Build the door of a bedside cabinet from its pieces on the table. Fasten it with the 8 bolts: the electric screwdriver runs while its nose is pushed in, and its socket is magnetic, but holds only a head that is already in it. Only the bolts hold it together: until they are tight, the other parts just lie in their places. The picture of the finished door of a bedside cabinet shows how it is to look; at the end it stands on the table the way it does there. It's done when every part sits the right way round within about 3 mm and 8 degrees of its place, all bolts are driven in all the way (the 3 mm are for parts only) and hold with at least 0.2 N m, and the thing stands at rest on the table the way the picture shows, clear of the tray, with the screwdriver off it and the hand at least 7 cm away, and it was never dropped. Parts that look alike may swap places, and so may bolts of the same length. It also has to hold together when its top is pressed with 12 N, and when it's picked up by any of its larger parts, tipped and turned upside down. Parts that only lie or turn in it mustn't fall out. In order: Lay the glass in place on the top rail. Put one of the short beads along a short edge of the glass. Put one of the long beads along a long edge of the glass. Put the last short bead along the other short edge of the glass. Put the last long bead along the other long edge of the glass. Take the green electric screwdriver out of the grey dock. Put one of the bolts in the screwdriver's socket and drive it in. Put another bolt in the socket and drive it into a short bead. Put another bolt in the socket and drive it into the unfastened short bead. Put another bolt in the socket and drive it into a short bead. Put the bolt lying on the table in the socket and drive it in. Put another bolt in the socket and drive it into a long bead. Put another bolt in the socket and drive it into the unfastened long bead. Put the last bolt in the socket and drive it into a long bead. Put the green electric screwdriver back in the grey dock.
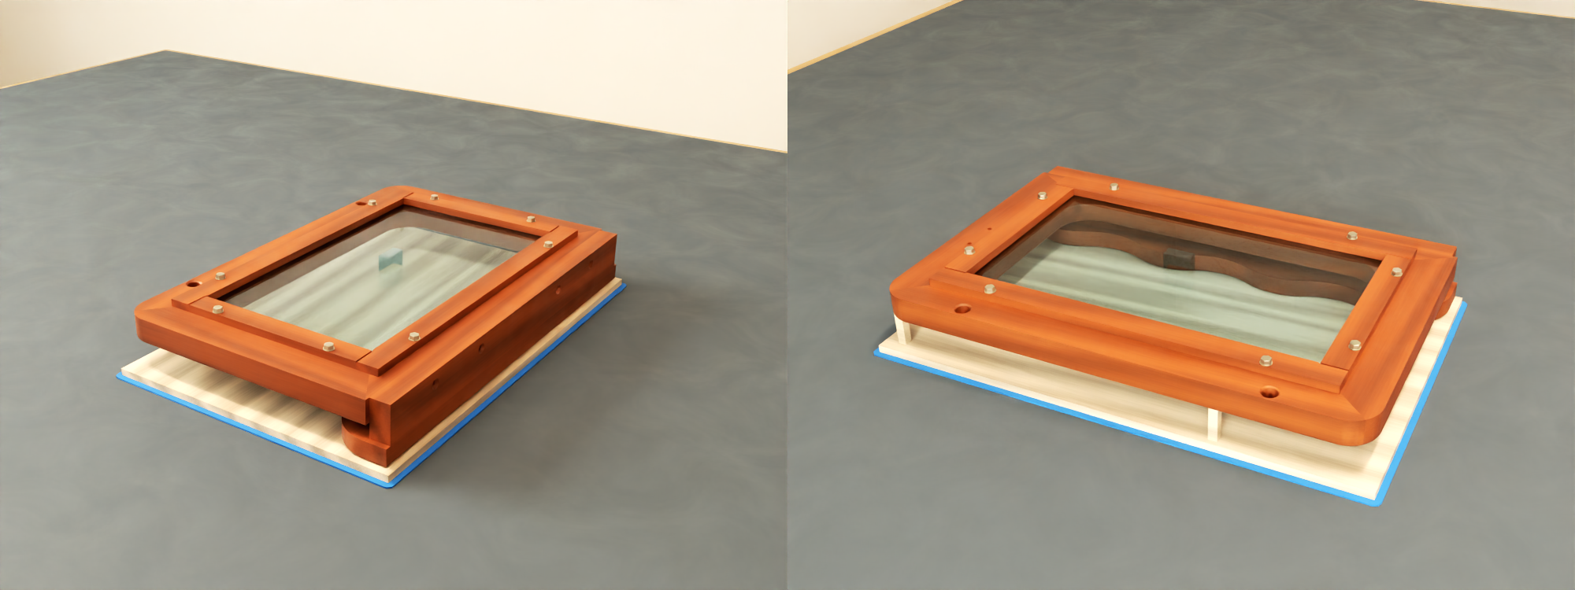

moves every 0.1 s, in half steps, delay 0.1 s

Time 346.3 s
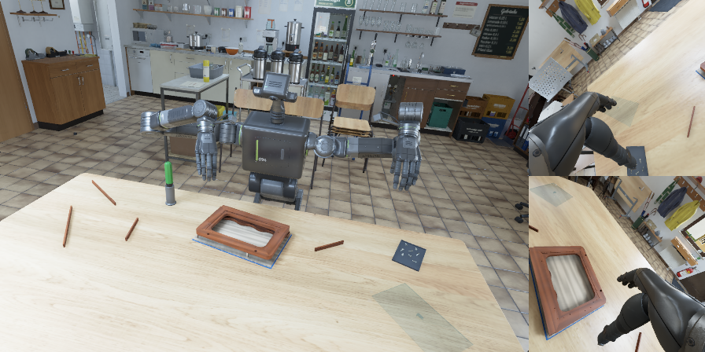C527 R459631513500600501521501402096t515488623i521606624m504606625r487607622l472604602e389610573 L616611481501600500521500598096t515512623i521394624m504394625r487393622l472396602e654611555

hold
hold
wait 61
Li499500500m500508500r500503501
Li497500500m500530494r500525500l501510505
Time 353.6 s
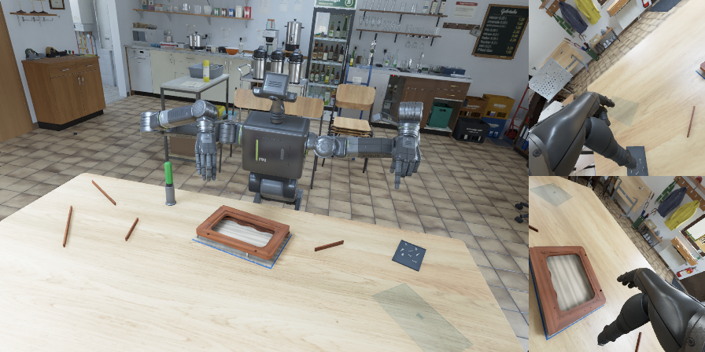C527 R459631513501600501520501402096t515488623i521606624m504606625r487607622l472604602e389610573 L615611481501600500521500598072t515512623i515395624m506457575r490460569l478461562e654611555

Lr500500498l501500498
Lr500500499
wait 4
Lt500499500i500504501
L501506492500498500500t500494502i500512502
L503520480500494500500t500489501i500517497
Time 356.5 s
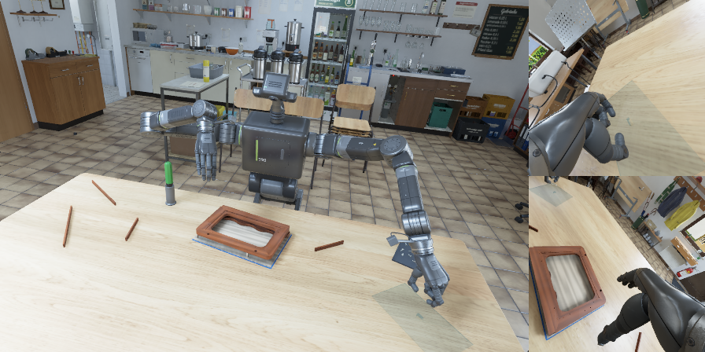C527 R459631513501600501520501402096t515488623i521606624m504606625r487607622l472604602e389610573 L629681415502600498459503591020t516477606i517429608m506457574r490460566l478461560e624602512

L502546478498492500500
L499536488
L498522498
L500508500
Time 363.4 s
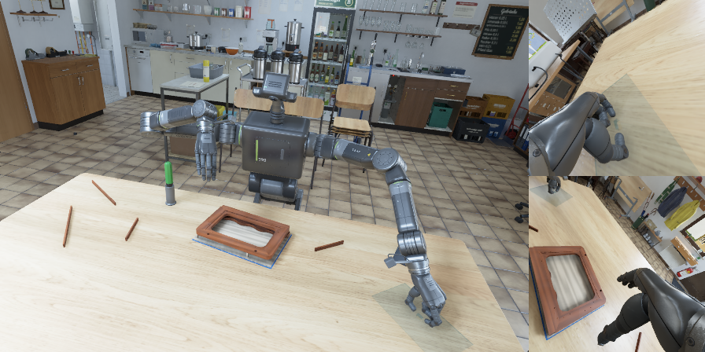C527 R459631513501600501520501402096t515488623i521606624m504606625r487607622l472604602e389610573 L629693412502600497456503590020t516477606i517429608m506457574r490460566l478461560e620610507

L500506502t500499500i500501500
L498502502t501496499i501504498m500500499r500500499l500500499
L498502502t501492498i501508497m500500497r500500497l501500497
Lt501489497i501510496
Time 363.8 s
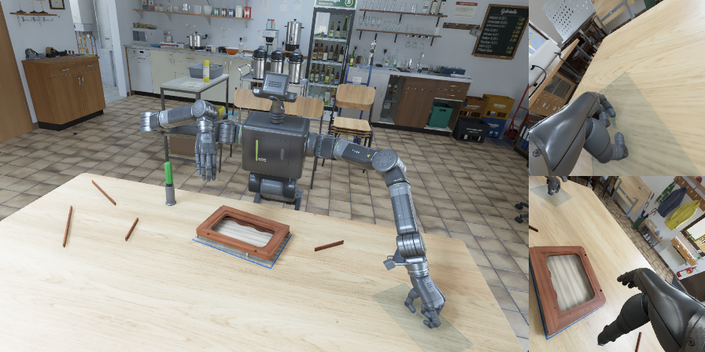C527 R459631513501600501520501402096t515488623i521606624m504606625r487607622l472604602e389610573 L629694412502600497456503590017t516475605i517431607m506457573r490460566l478461559e619610506

Lt501491498i501508498m500500497r500500497l501499497
L500498502t501494499i501506499m500500497r500500497l501499497
Lt501495500i501506499m500500497
Lt501494499i501507498m500500497r500500497l500500498
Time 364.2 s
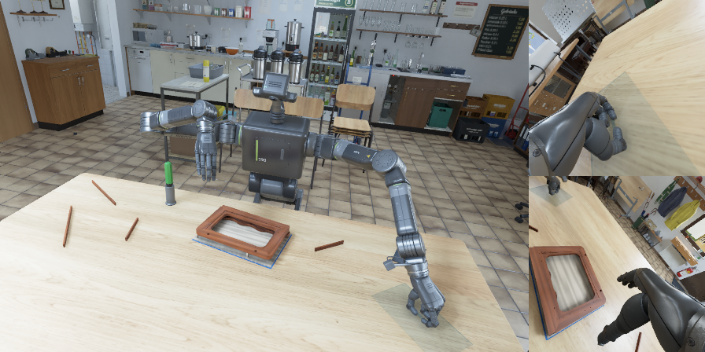C527 R459631513501600501520501402096t515488623i521606624m504606625r487607622l472604602e389610573 L630694412502600497456503590006t517467604i518437606m506457569r490460561l479460555e619610506

Lt501493498i501508497m500500497r500500497l500500498
Lt501492497i502509497m500500497l500500498
Li502510497m500500497r500499498l500499498
Lr500499498
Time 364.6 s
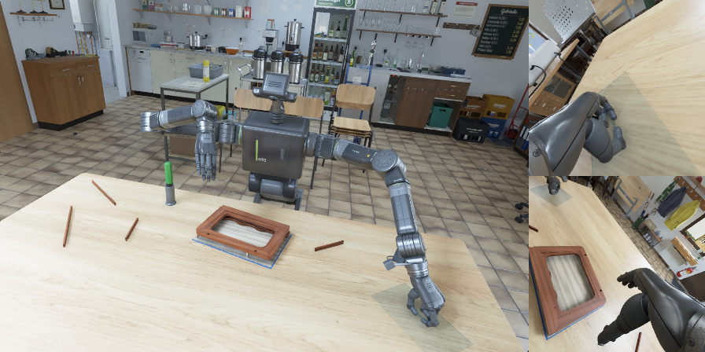C527 R459631513501600501520501402096t515488623i521606624m504606625r487607622l472604602e389610573 L630694412502600497456504590005t518466605i518437606m506457565r490460558l479460553e619610506

Li501510496m500499498l500499499
Lr499499499l500499499
L498496502m500499499
L500490502r499499499
L500482502r500498499
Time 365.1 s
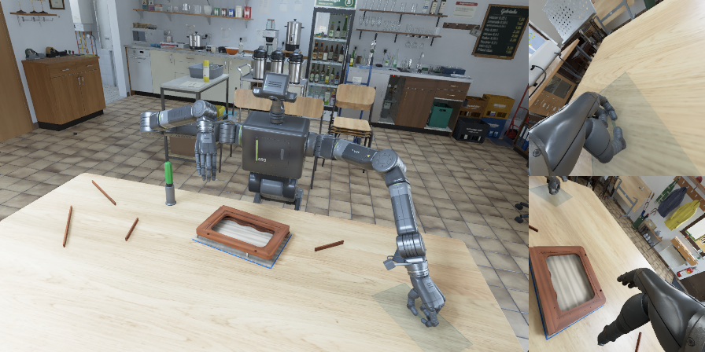C527 R459631513501600501520501402096t515488623i521606624m504606625r487607622l472604602e389610573 L629694412502600497456503590005t518467605i518438607m506455563r490458557l478458551e620610507

L498470502498500500500
L498462502
L498464504
L500472504
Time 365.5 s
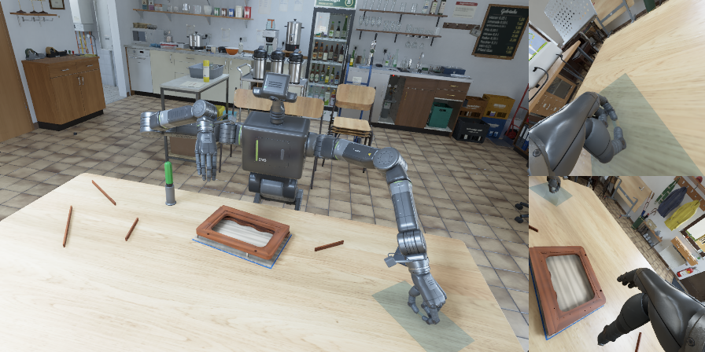C527 R459631513501600501520501402096t515488623i521606624m504606625r487607622l472604602e389610573 L630690412502600497456504590005t518467606i518438607m506455563r490457556l478458551e621607508

hold
hold
L498494502
hold
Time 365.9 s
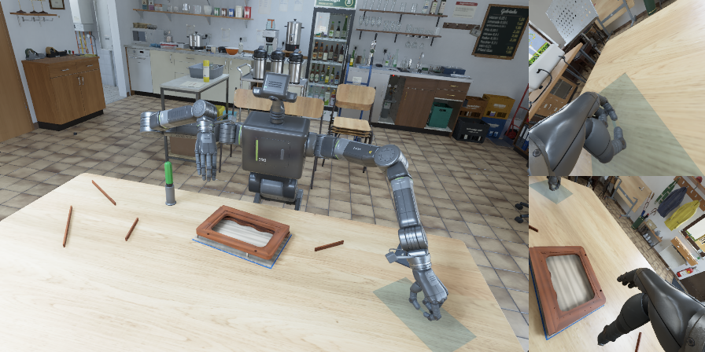C527 R459631513501600501520501402096t515488623i521606624m504606625r487607622l472604602e389610573 L630688412502600497456504590005t518467606i518438607m506455563r490457556l478458551e621607508

hold
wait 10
Lt500491496
hold
Li502509495
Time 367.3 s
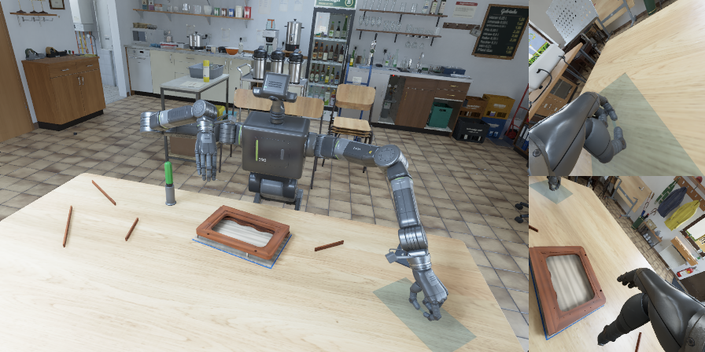C527 R459631513501600501520501402096t515488623i521606624m504606625r487607622l472604602e389610573 L629688412502600497456504590005t518467606i518438608m506455563r490457556l478458551e621607508

Lt500490495i502511494
hold
Lt501490495
hold
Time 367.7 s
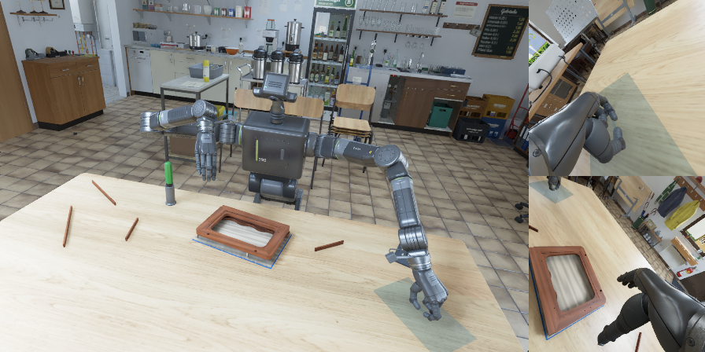C527 R459631513501600501520501402096t515488623i521606624m504606625r487607622l472604602e389610573 L629688412502600497456504590005t517467606i518438608m506455563r490457556l478458551e621607508

hold
hold
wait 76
Lt500490496
hold
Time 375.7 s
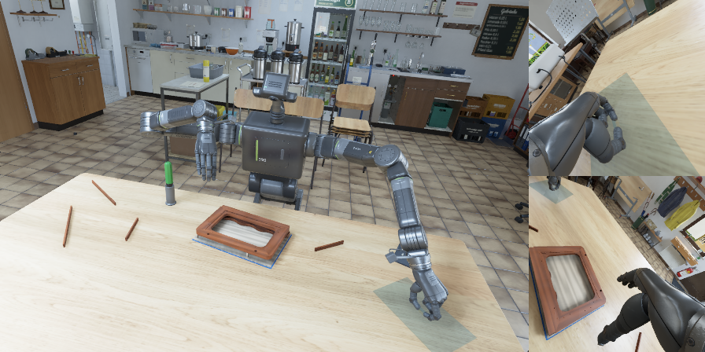C527 R459631513501600501520501402096t515488623i521606624m504606625r487607622l472604602e389610573 L630688412502600497456504590005t517467606i518438608m506455563r490457556l478458551e621607508

hold
Lt501490495
hold
hold
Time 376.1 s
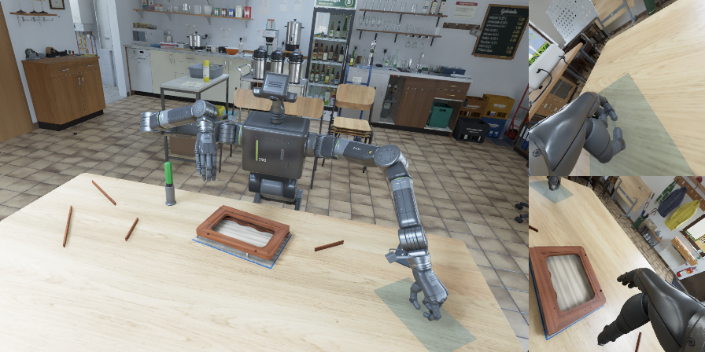C527 R459631513501600501520501402096t515488623i521606624m504606625r487607622l472604602e389610573 L629688412502600497456504590005t517467606i518438608m506455563r490457556l478458551e621607508

hold
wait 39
L498490502
L498476502
L498456502
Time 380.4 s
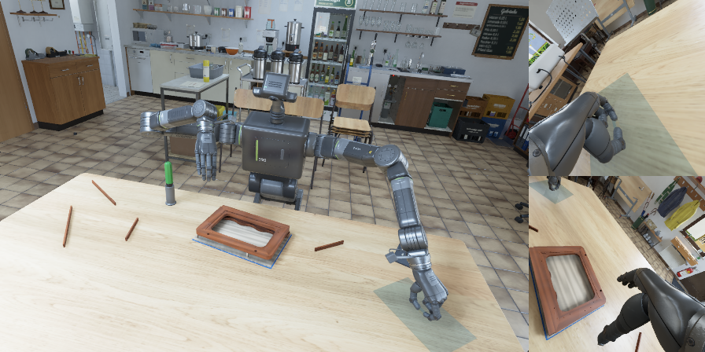C527 R459631513501600501520501402096t515488623i521606624m504606625r487607622l472604602e389610573 L629687412502600497456504590005t517467606i518438608m506455563r490457556l478458551e621606508

L498436504
L498420504
L496406504
L496398502
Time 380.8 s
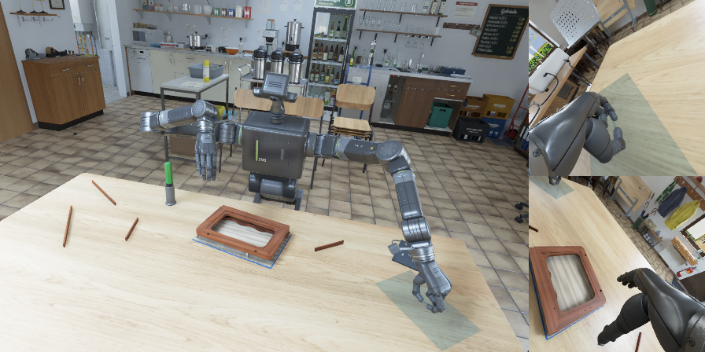C527 R459631513501600501521501402096t515488623i521606624m504606625r487607622l472604602e389610573 L629676412502600497456504590005t517467606i518438608m506455563r490457556l478458551e623600512

L498402502
L502414502
L502426502
L498436502
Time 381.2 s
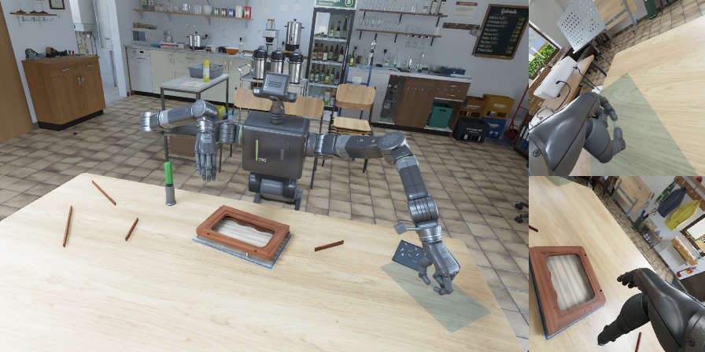C527 R459631513501600501520501402096t515488623i521606624m504606625r487607622l472604602e389610573 L630659412502600497456504590005t517467606i518438608m506455563r490457556l478458551e623595514

L498450504
L498462504
hold
L498488502
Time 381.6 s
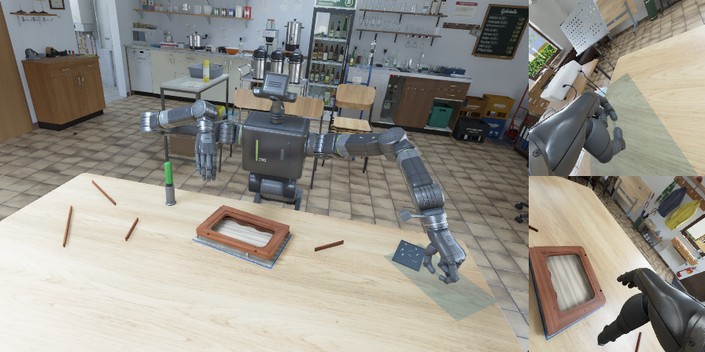C527 R459631513501600501520501402096t515488623i521606624m504606625r487607622l472604602e389610573 L629651412502600497456504590005t517467606i518438608m506455563r490457556l478458551e623592515

L498494502
hold
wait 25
Lt502489495
hold
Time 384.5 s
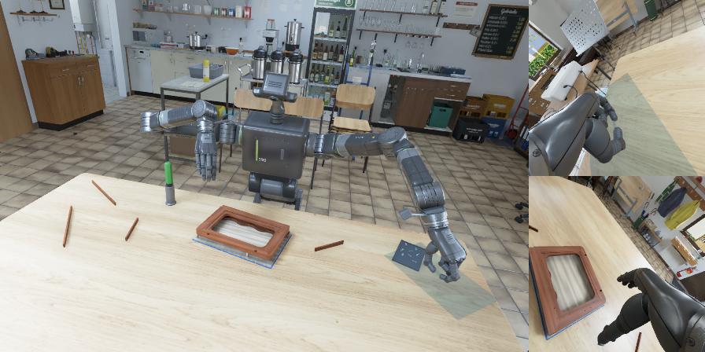C527 R459631513501600501520501402096t515488623i521606624m504606625r487607622l472604602e389610573 L629651412502600497456504590005t517467606i518438608m506455563r490457556l478458551e623592515

hold
hold
hold
hold
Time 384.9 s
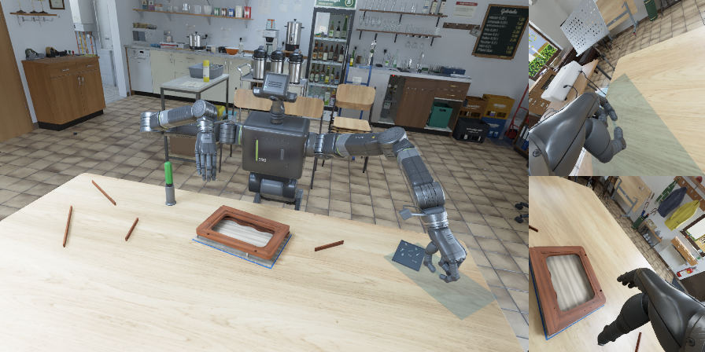C527 R459631513501600501520501402096t515488623i521606624m504606625r487607622l472604602e389610573 L629651412502600497456504590005t518467607i518438608m506455563r490457556l478458551e623592515

hold
hold
hold
hold
Lt500489494
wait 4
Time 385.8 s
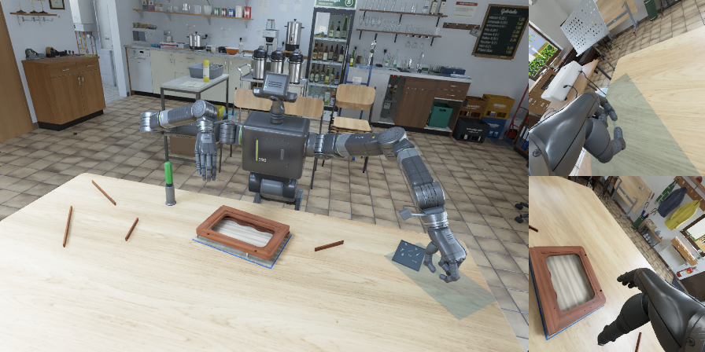C527 R459631513501600501520501402096t515488623i521606624m504606625r487607622l472604602e389610573 L629651412502600497456504590005t517467606i518438608m506455563r490457556l478458551e623592515

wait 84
Li502511495
hold
hold
Li502511494
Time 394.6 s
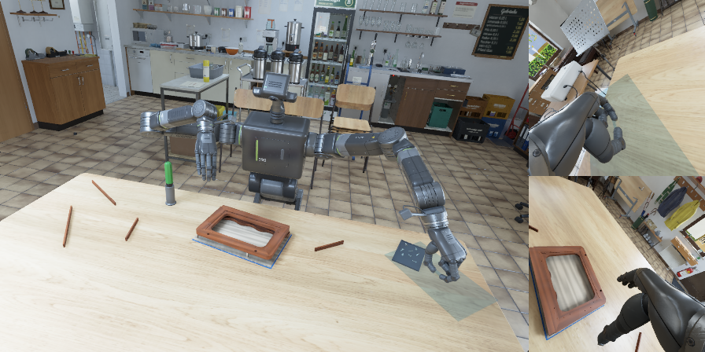C527 R459631513501600501520501402096t515488623i521606624m504606625r487607622l472604602e389610573 L629651412502600497456504590005t517467606i518438608m506455563r490457556l478458551e623592515

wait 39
Li502511493
hold
hold
hold
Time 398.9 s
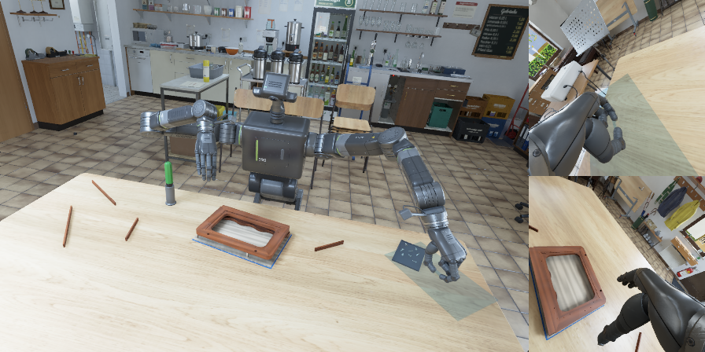C527 R459631513501600501520501402096t515488623i521606624m504606625r487607622l472604602e389610573 L629651412502600497456504590005t517467606i518438608m506455563r490457556l478458551e623592515

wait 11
Lt502490495
hold
hold
hold
hold
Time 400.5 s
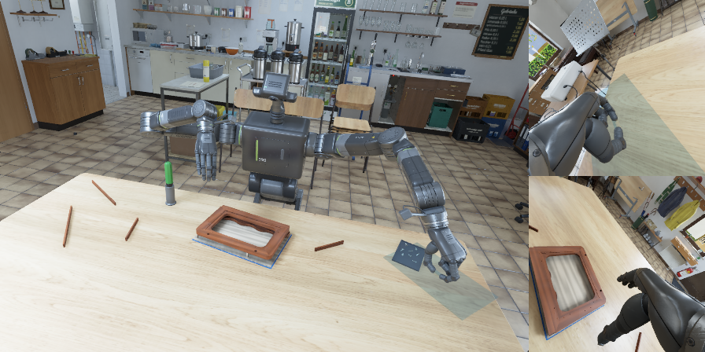C527 R459631513501600501520501402096t515488623i521606624m504606625r487607622l472604602e389610573 L629651412502600497456504590005t518467607i518439608m506455563r490457556l478458551e623592515

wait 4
Lt500489494
hold
hold
hold
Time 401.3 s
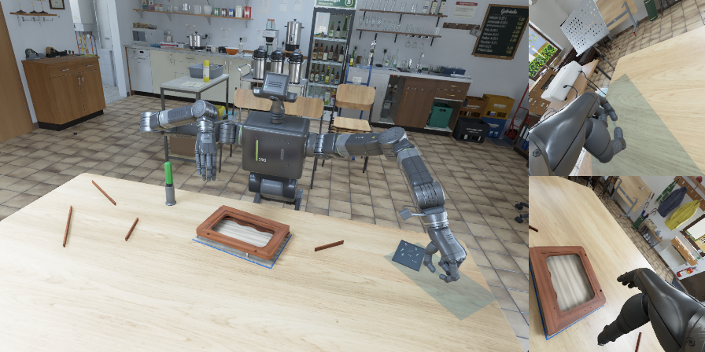C527 R459631513501600501520501402096t515488623i521606624m504606625r487607622l472604602e389610573 L629651412502600497456504590005t517467607i518439608m506455563r490457556l478458551e623592515

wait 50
L501494510
L506496524
L517496545
L528496566
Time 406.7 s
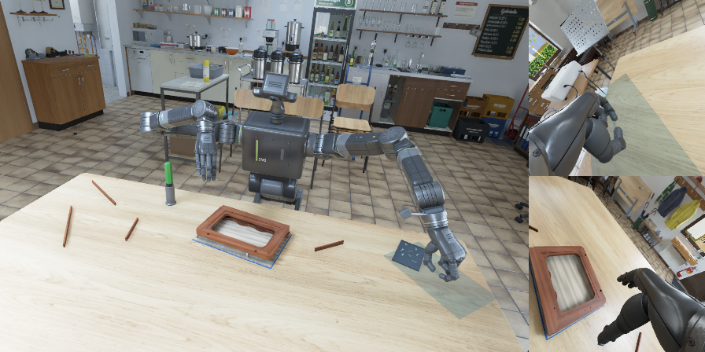C527 R459631513501600501520501402096t515488623i521606624m504606625r487607622l472604602e389610573 L630651414502600497456504590005t517467607i518439608m506455563r490457556l478458551e627591519

L532494582
L534496593502502500500
L533498597
L529500598502504500500e568534593
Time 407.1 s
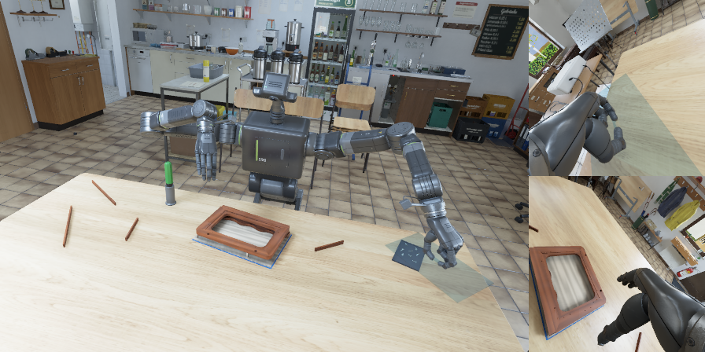C527 R459631513501600501521501402096t515488623i521606624m504606625r487607622l472604602e389610573 L638651432503600497457504590005t517467607i518439608m506455563r490457556l478458551e640592534

L518502593500508500500
L498502582502514500500e557576574
L487500571502516500500
L474500562502520500500
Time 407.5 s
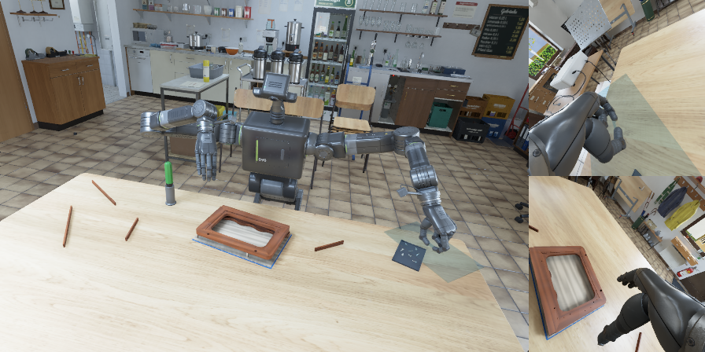C527 R459630513501600501521501402096t515488623i521606624m504606625r487607622l472604602e389610573 L639652446502600496462504593005t517467607i518439608m506455563r490457556l478458551e651606549

L452504557502530500500
L431504547502538500500e496664496
L421506541502540500500
L417506534502540498500
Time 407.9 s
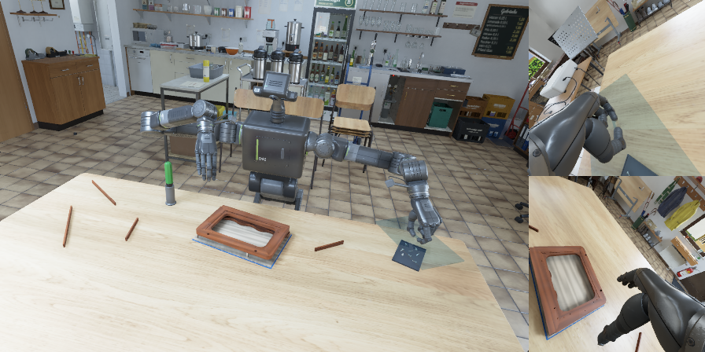C527 R459631513501600501520501402096t515488623i521606624m504606625r487607622l472604602e389610573 L630653456501600496481504598005t517467607i518439608m506455563r490457556l478458551e652635550

L416504528502538498500t500489494
L416506526502538500500
L416508526502540500500
L418508526502540500500
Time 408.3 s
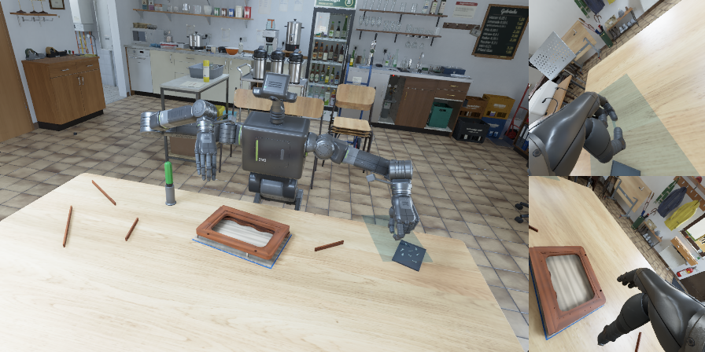C527 R459631513501600501520501402096t515488623i521606624m504606625r487607622l472604602e389610573 L614655461501600497506503600005t517467607i518439608m506455563r490457556l478458551e652636550

L418508526502540500500
L418506526502538500500
L414504526500540500500
L414502526500538502500
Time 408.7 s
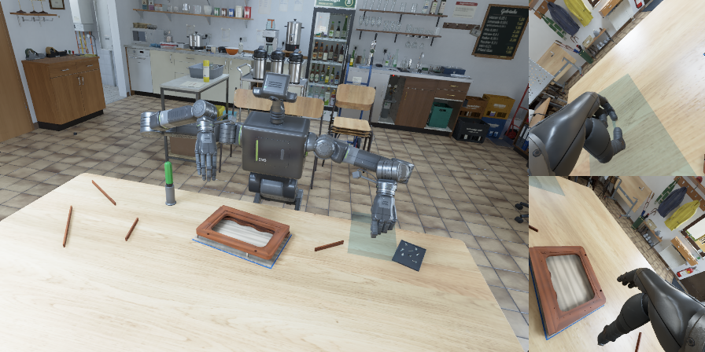C527 R459631513501600501520501402096t515488623i521606624m504606625r487607622l472604602e389610573 L598658466501600498532501595005t517467606i518439608m506455563r490457556l478458551e652633548

L412504524500540502500
L412506524502540500500
L412506522502540500500
L414504524500538500500
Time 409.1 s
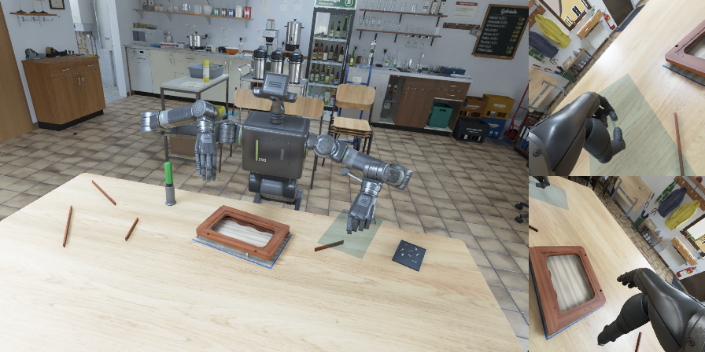C527 R459631513501600501520501402096t515488623i521606624m504606625r487607622l472604602e389610573 L580660471500600499558501581005t516467606i518439608m506455563r490457556l478458551e646642539

L414504526500538500500
L414504526500538500500
L414504524500540500500
L414504524500540500500
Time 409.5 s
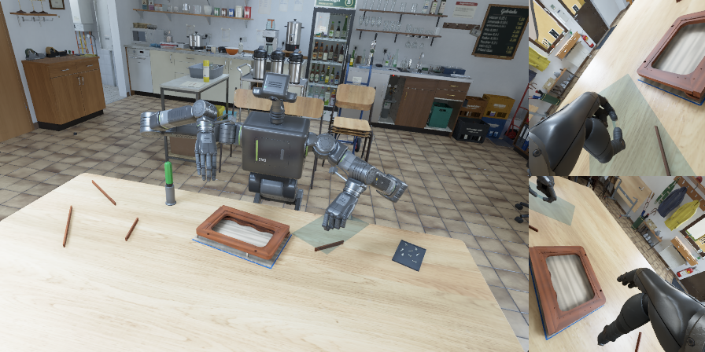C527 R459631513501600501520501402096t515488623i521606624m504606625r487607622l472604602e389610573 L565661475500600499575501566005t516467606i518439608m506455563r490457556l478458551e638650530

L414506524500538500500
L416508526502538500500
L416510526502538500500
L414508526500538500500
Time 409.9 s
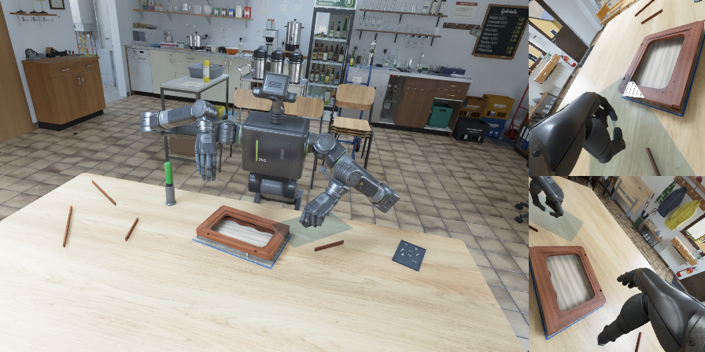C527 R458631513501600501520501402096t515488623i521606624m504606625r487607622l472604602e389610573 L549663479501600500590500544005t516467606i518439608m506455563r490457556l478458551e627655520

L412506526500538500500
L414504524500540500500e435508455
L416504524500540500500
L416504524500538500500
